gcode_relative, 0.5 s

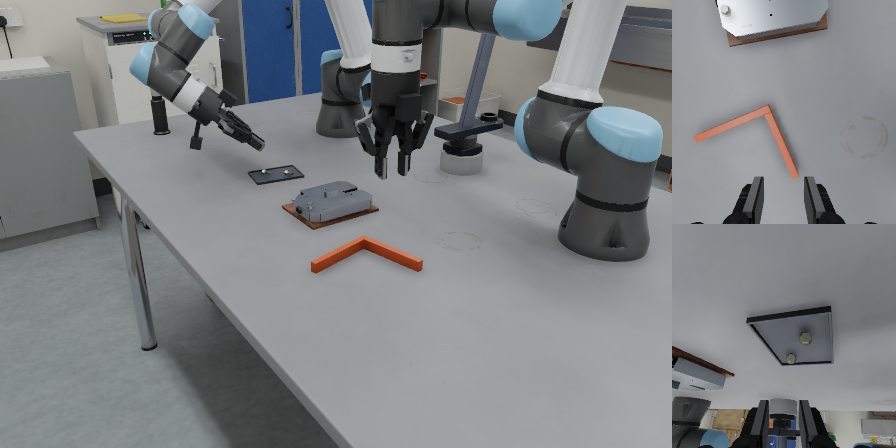R 436 -219 93, -68 37 -63, -43 -90 -6, 23. L 408 241 171, 0 0 -100, -98 17 0, 31. Camera 982 944 498, -50 -75 -44, -83 55 -1

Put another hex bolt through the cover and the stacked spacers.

T1 G91 G1 X-1.2 Y-16.4 Z-35.3 A-6.7 B5.6 C-6.0 S23.5
T2 G91 G1 X0.0 Y0.1 Z0.0 A0.0 B0.0 C0.0 S32.0
